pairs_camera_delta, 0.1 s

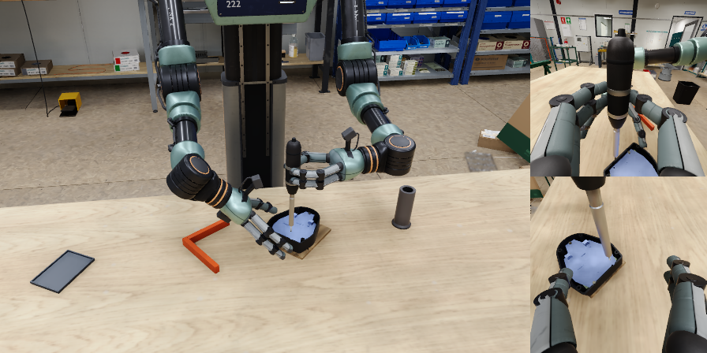R 26 115 1029, 76 49 43, 14 52 -85, 126, tips 0 -75 145, 12 74 147, -12 74 147. L 61 -12 973, -97 15 -18, -23 -51 83, 24, tips 0 21 145, 12 -21 145, -12 -20 146. Base. Camera 720, 0 -85 -52

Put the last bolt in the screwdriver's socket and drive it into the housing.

R: position x=+5 y=-1 z=+0 rotation rx=-0.1 ry=-0.1 rz=+0.2 thumb thumb_x=+0 thumb_y=+0 thumb_z=+0 index index_x=+0 index_y=+0 index_z=+0 middle middle_x=+0 middle_y=+0 middle_z=+0 | L: position x=+6 y=-1 z=+1 rotation rx=+0.0 ry=-0.2 rz=+0.2 grip=-15 thumb thumb_x=+0 thumb_y=-28 thumb_z=-13 index index_x=+0 index_y=+21 index_z=-8 middle middle_x=+0 middle_y=+24 middle_z=-10 | base forward=+0 left=+0 turn_left=+0.0
